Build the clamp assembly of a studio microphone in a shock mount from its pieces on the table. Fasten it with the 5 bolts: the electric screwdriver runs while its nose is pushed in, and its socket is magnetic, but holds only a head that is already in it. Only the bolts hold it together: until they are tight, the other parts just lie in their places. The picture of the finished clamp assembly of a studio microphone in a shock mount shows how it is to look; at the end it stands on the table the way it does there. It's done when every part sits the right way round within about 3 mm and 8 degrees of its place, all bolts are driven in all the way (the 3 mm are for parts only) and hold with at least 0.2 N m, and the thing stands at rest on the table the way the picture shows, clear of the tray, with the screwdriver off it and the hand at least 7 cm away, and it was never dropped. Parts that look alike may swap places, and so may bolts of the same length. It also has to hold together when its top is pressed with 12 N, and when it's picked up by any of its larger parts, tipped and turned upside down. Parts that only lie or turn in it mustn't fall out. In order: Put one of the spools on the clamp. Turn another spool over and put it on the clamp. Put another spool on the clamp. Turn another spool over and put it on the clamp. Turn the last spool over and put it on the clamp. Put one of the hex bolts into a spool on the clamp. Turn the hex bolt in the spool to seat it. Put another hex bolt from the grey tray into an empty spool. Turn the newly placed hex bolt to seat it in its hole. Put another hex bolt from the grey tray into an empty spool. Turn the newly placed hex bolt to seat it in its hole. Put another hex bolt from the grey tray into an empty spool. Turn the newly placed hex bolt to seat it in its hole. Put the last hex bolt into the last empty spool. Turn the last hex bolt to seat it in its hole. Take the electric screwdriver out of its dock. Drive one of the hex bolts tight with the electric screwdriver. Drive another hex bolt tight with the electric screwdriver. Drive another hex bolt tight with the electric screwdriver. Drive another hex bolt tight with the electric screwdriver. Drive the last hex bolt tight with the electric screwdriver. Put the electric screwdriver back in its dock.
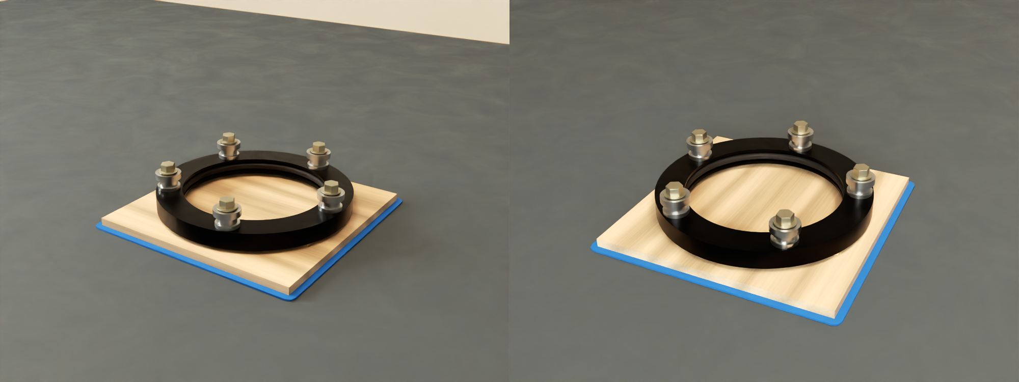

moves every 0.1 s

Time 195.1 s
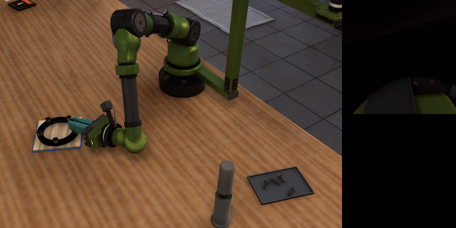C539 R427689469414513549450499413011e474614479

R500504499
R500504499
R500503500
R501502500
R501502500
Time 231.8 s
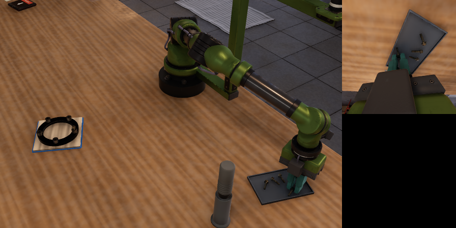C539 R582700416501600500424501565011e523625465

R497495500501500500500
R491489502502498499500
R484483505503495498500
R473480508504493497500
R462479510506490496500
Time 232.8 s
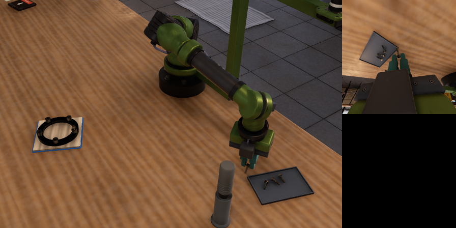C539 R549685425509598520408501540011e494613471

R446493512511486497500
R445496512511486498500e477500508
R445497514510486498500
R446498516510486498500
R445498516511486499500
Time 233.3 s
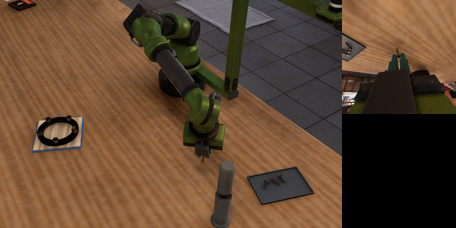C539 R520683432506592540401500515011e482611477

R444497514511485500500
R444496513511485500500
R444496513511486501500e495499503
R444498513511486501500
R444500512511486502500
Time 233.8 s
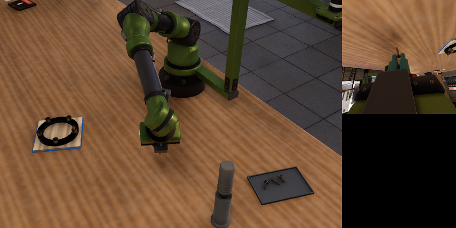C539 R490681440494582557401500489011e478610479

R445500511510485502500
R446500512510485503500
R447499514510486504500
R447499515510486504500
R446500515510485504500e493502503
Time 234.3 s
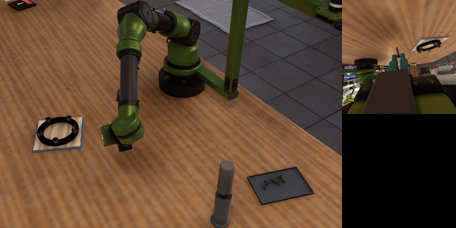C539 R461681447474569567407500464011e478610479

R447501514510485505500
R448503513509486505500
R447502514509486506500
R446501515508486506500
R449502514507487506500
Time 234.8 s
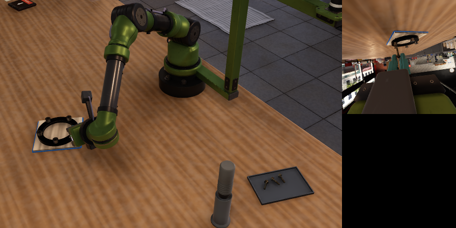C539 R432681454450554568419500441011e474611481

R452505512506488506500e485505507
R463507509505490504500
R475507507504493503500
R486506504502496502500
R495505502
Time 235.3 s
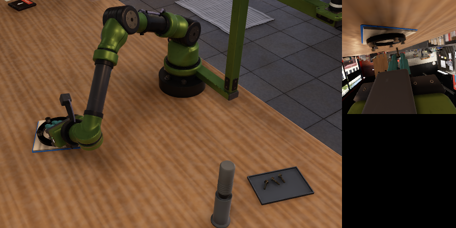C539 R415684459436544563429500429011e468614483

hold
R500501500
hold
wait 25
R500501500
R501503500
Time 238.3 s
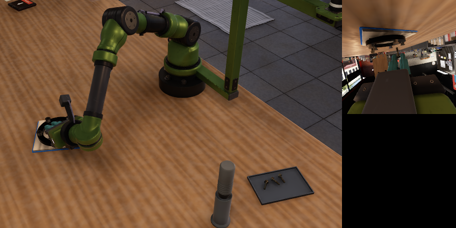C539 R415685459436544563430500429011e468614483

R500504500
R500505500
R500505500
R500504500
R500502500
R501502500
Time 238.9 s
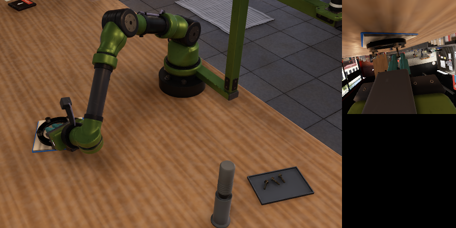C539 R415687459436544563429500429011e468616483

hold
hold
R500502500500500500500
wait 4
R499503501
R498503502
R498503502501499501500
